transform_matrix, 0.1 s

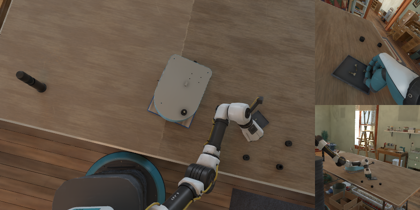R 349 -680 3, 7 -16 -98, -77 -63 5, 0, tips 17 40 106, 20 54 107, 6 45 64, -10 42 57, -21 42 51. Base. Camera 237 -231 1259, 19 -1 -98, -3 -100 0
matrix: 0.633 -0.771 0.068 0.349 -0.756 -0.635 -0.161 -0.680 0.167 0.051 -0.985 0.003; gripper: 0.000; thumb: 0.017 0.040 0.106; index: 0.020 0.054 0.107; middle: 0.006 0.045 0.064; ring: -0.010 0.042 0.057; little: -0.021 0.042 0.051
base: 0.000 0.000 0.000

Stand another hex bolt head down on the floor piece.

matrix: 0.633 -0.771 0.068 0.350 -0.756 -0.635 -0.161 -0.680 0.168 0.050 -0.985 0.017; thumb: 0.021 0.056 0.095; index: 0.022 0.039 0.097; middle: 0.006 0.045 0.063; ring: -0.010 0.043 0.056; little: -0.021 0.041 0.051
base: 0.000 0.000 -0.001
